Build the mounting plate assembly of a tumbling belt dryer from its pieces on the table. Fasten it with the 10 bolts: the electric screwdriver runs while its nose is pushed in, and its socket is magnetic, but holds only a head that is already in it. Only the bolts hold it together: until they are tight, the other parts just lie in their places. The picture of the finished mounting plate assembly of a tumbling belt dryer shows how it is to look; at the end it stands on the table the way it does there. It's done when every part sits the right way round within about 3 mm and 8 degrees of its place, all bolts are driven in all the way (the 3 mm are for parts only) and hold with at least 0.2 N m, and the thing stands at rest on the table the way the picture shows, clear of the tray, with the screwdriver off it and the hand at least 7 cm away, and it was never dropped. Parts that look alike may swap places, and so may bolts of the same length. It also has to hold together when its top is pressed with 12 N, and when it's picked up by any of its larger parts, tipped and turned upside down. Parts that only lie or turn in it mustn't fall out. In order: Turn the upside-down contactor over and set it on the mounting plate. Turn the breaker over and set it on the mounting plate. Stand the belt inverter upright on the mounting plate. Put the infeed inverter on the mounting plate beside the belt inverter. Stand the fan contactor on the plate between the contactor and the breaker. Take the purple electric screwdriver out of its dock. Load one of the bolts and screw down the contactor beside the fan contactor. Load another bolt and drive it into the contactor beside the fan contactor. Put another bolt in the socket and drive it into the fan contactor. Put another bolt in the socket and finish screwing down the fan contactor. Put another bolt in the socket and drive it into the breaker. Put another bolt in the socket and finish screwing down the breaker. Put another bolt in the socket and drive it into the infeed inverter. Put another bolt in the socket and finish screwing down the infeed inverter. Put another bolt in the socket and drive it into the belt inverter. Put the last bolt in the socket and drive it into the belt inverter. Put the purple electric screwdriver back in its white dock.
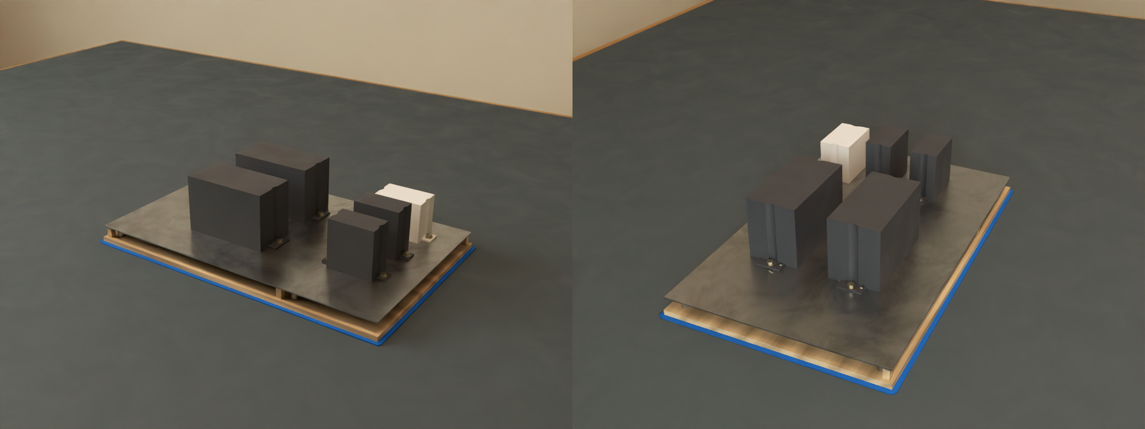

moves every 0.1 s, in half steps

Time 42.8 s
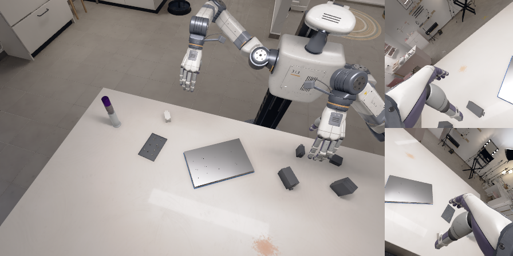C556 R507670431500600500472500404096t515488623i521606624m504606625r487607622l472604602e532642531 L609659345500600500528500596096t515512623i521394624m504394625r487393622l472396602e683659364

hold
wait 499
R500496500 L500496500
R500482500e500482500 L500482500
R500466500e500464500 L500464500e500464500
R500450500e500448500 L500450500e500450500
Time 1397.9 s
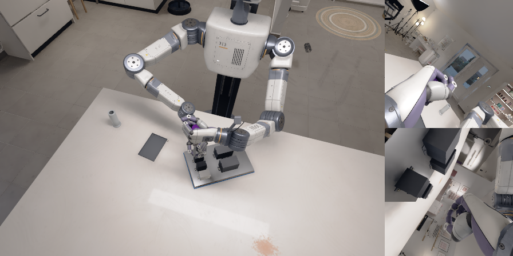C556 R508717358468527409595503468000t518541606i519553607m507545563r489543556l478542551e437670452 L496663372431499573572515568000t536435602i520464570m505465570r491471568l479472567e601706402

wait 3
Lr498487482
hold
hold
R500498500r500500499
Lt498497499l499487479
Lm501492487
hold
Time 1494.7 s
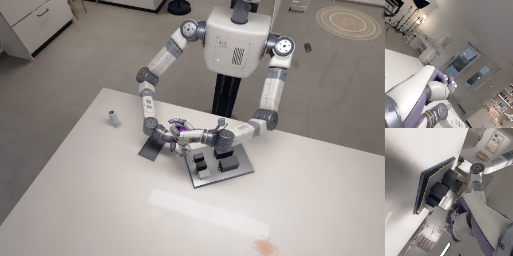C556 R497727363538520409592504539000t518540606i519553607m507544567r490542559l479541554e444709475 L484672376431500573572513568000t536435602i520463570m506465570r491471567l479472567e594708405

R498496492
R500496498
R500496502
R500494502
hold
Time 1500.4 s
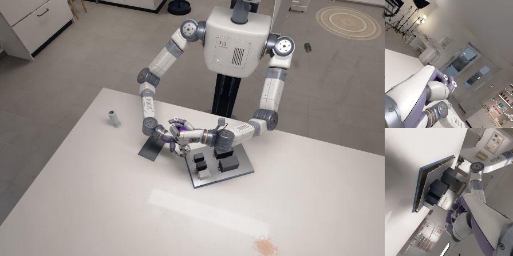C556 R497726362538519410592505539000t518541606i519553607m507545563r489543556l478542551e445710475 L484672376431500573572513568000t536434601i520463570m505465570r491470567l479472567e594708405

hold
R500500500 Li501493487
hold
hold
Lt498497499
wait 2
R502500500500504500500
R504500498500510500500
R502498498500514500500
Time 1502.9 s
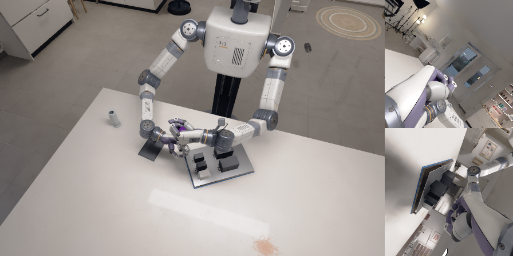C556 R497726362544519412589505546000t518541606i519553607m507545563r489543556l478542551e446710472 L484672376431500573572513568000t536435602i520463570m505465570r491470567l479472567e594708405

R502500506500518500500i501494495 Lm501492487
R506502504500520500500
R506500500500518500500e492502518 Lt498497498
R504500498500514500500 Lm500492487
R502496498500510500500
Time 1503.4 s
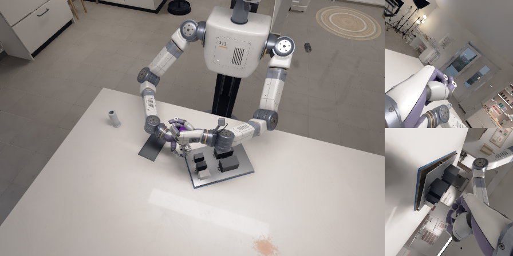C556 R497726362530519407595505532000t518541606i519553607m507545563r489543556l478542551e444711477 L484672376431500573572513568000t536435601i520463570m506465570r491470567l479472567e594708405

R500498498500502500500
R498500500500494500500
R496498500500486500500
R498498502500482500500
hold
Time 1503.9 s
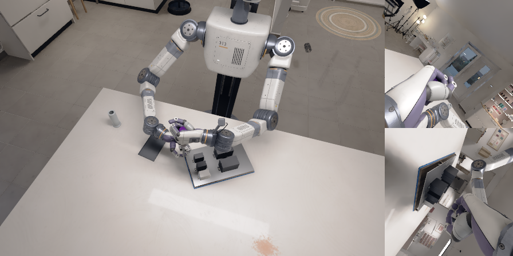C556 R497725362536519409593505537000t518541606i519553607m507545563r489543556l478542551e445711476 L484672376431500573572513568000t536435601i520463570m506465570r491470567l479472567e594708405

Lm499492487
R500500500
R500502500
Lt499497499r498487483
hold
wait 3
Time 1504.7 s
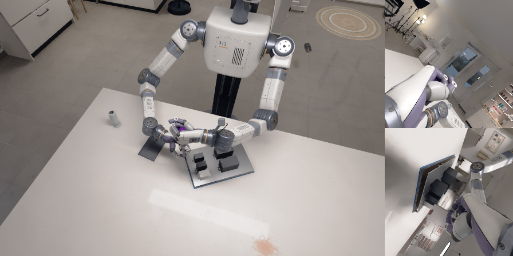C556 R497726362537519409592505539000t518541606i519553607m507545563r489543556l478542551e445711475 L484672376431500573572513568000t536435602i520463570m505465570r491470567l479472567e594708405

Ll499487480
Lm500492487
R500500502i502493495
R500502502
R500502500
hold
Rt501506497i499497499 Lt498496497
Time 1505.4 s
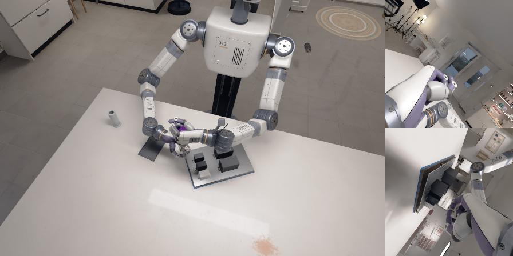C556 R497726362537519409592505539000t518541606i521551606m507545563r489543556l478542551e445711475 L484672376431500573572513568000t536435602i520463570m505465570r491470568l479472567e594708405

R500502500 Lr499487482
R500500500i499497499
Ri500496498
Rt501505497
hold
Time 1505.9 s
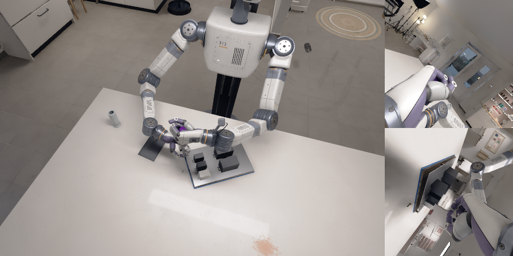C556 R497726362537519409592505539000t517542606i520552607m507545563r489543556l478542551e446711475 L484672376431500573572513568000t536434601i520463570m505465570r491470567l479472567e594708405

Ll498488480
Lt498497499
hold
hold
hold
Lm500492486
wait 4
Lt498496498
hold
hold
hold
Rt501504497
Rt501499499i500501500m500499504r500499502l500500502
Rt500493501i498507501m500498507r501498506l501497505
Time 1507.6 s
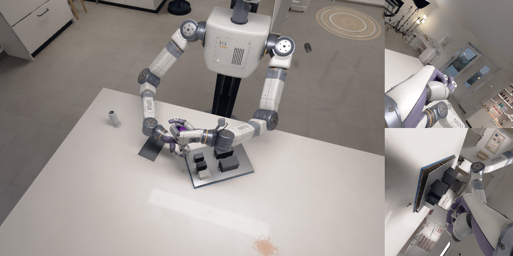C556 R497726362537519409592505539000t517541605i520552606m507545564r490543557l478542551e445711475 L484672376431500573572513568000t536435602i520463570m505465570r491470567l479472567e594708405

Rt500491502i498510501m499500508r500498509l501498507 Ll499487480
Rt500493501i498508501m499500506r500499507
Rt500496500m500500502l500500504
Rm500500502 Lm500492487
Rm500500502
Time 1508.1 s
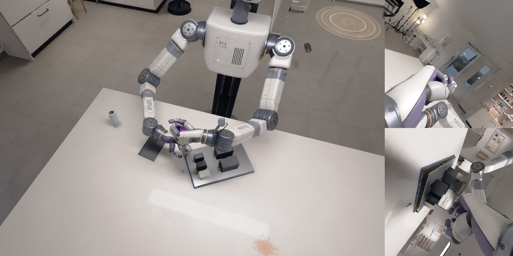C556 R497726362537519409592505539005t517533606i518562608m506544573r490541566l479539560e445711475 L484672376431500573572513568000t536435602i520463570m506465570r491470567l479472567e594708405

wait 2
R500500502
R500502504
R496502510 Ll498488480
R492498520
R488494530 Lt498496497
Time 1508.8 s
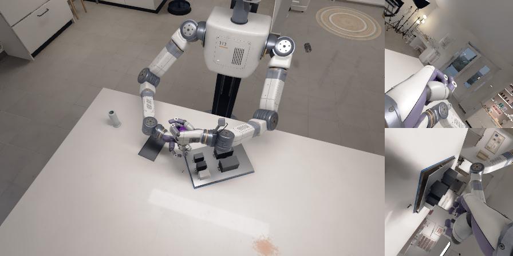C556 R496726364537519409592505539006t517532606i518562608m506544574r490541566l479539560e445711477 L484672376431500573572513568000t536435602i520463570m506465570r491470567l479472567e594708405

R486492538
R483490540
R486490538
R488490532
R492492524 Lr498487483
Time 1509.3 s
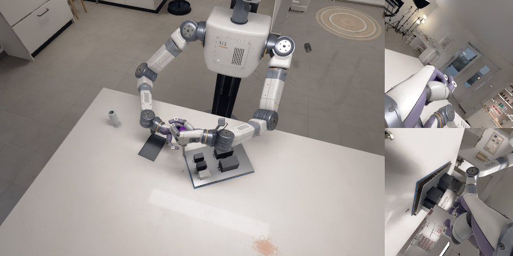C556 R493724373537520409592505539006t517532606i518562608m506544574r490541566l479539560e440710486 L484672376431500573572513568000t536434601i520463570m506465570r491470567l479472567e594708405

R496496516
Lt498497499
hold
hold
hold
hold
hold
hold
Lr499487483
hold
hold
hold
hold
Li501493486
hold
hold
hold
hold
hold
hold
hold
Ll499487480
hold
hold
hold
Li501493487
hold
hold
hold
Lt498496498
hold
hold
hold
Lr498487482
Ll498488481
hold
hold
hold
hold
hold
Lr499487482
hold
hold
hold
Lm499492487
hold
Lt498496497i502493487
hold
Lm500492487l499487480
hold
hold
Li501493487
hold
Ll498488480
hold
Lt498497499
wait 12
Lm500492487l499487480
hold
hold
hold
hold
hold
Lr498487483
Ll498488480
hold
hold
hold
hold
hold
hold
hold
hold
hold
hold
Lr499487483
hold
hold
Lt498497498
Ll499487480
hold
hold
hold
hold
hold
hold
Ll498488480
hold
Lr499487482
Lm500492488
hold
hold
hold
hold
hold
hold
hold
hold
Lr498487482
hold
hold
Lm500492487
hold
hold
hold
hold
hold
hold
hold
hold
hold
hold
Lt498496498
hold
hold
Ll499487480
hold
hold
hold
hold
Lr499487483
Rt500502500i500498500
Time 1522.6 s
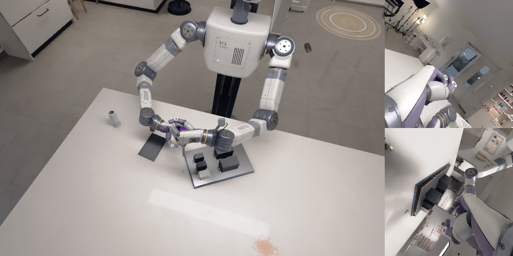C556 R492724375537519409592505539006t517532606i518562608m506544574r490541566l479539560e439710488 L484672376431500573572513568000t536435602i520463569m506465570r491470567l479472567e594708405

R498500502502502498500t500505500i501495500
R494500504506506496500
R488504506514514494500i500495500e486486516
R484506508522522490500i500495500
R478508512528530486500i500495500
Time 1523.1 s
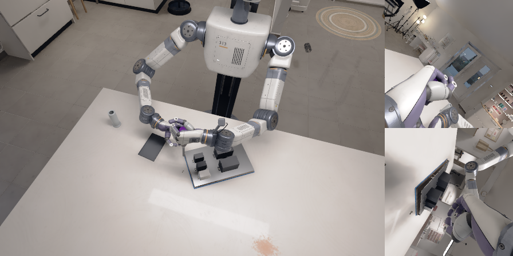C556 R489725376528528408596495528000t517538606i519555608m506544574r490541566l479539560e437708491 L484672376431500573572513568000t536435602i520463569m506465570r491470567l479472567e594708405

R476508514532534484500t500501500i501495499
R472508516534538484500t500502500 Ll498488481
R472508514536538482500t500504500i500498500
R472508514536538482500t500504500e460438511
R472510512538538482500t500500499
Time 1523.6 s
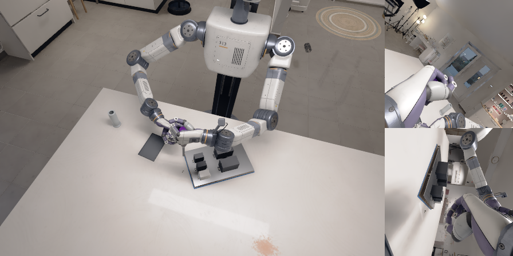C556 R481728380505554416597478492000t517540607i519552609m506544574r490541566l479539560e429698497 L484672376431500573572513568000t536435602i520463569m506465570r491470567l479472567e594708405

R470508512536536484500t501502498i501496498m500500499l500500499 Lt498497498m499492487
R472508512532534484500t501505497i501494496m500500497r500500497l500500497e468424490
R474508512528532484500t501507497i501493496m500500497l501500497
R476508510528530484500m500500497r500500497
R474508508528530484500t501506497m500500497r500500497l501501498e498496506 Lm500492487
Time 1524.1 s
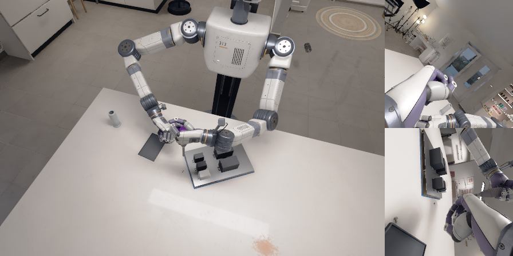C556 R474732383492575434587473458000t517540606i519550608m506544570r490541562l479539557e422681495 L484672376431500573572513568000t536435601i520463569m505465570r491470567l479472567e594708405

R472510510528534484500m500500497l500500498
R470512512526540482500m500500497r500500497l500500498
R466512512524544480500m500500497r500501497l500500498 Lt498497499i501493488
R466514512520548480500m500500497l500501498
R466514510516550480500m500500497r500501497l500501498
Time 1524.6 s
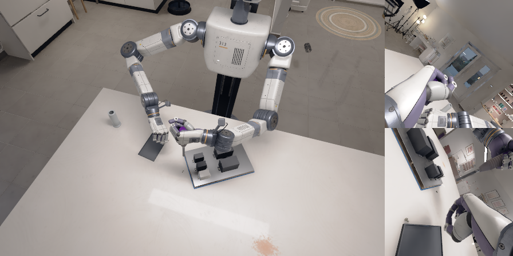C556 R465736386485588455560472425000t517540606i519550608m506544565r490541558l479540553e424687499 L484672376431500573572513568000t536435602i520463570m505465570r491470567l479472567e594708405

R468514510514552480500m500500497l500501498
R466514510512552480500m500501498r500501498 Ll498488480
R466514514512552480500l500501499 Lr498487482
R468514514514550480500r500501499
R466514512514552482500 Lt498496498l499487480
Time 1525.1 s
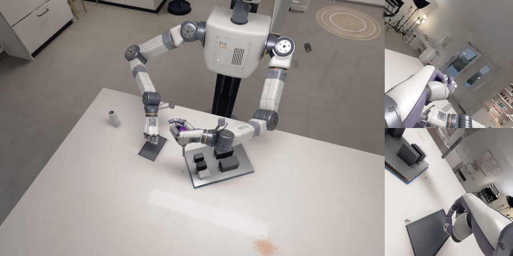C556 R457739390486595473517476404000t517540606i519550608m506545563r490542556l478542551e427695503 L484672376431500573572513568000t536435602i520463570m505465570r491470567l479472567e594708405

R464514512514552482500
R464514512514552480500
R466516512514550480500
R468516512512546482500
R472518510510540486500 Li501493487
